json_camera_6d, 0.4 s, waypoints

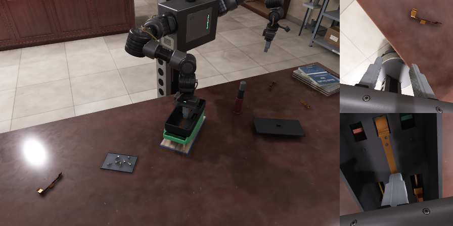R 79 12 1279, 1 75 66, -92 -25 30, 0. L 611 -408 1598, 0 77 64, -48 56 -67, 50. Base. Camera 922, 0 -77 -64
{"right": {"position": [0.079, 0.012, 1.279], "rotation": [-0.395, 0.607, -0.690, -0.919, -0.252, 0.303], "gripper": 0.000}, "left": {"position": [0.611, -0.408, 1.598], "rotation": [0.878, 0.309, -0.366, -0.479, 0.562, -0.675], "gripper": 0.050}, "base": [0.000, 0.000, 0.000]}

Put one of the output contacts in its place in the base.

{"right": {"position": [0.079, -0.019, 1.254], "rotation": [-0.386, 0.617, -0.686, -0.922, -0.250, 0.295], "gripper": 0.041}, "left": {"position": [0.611, -0.407, 1.597], "rotation": [0.875, 0.313, -0.370, -0.484, 0.562, -0.671], "gripper": 0.050}, "base": [0.000, 0.000, 0.000]}
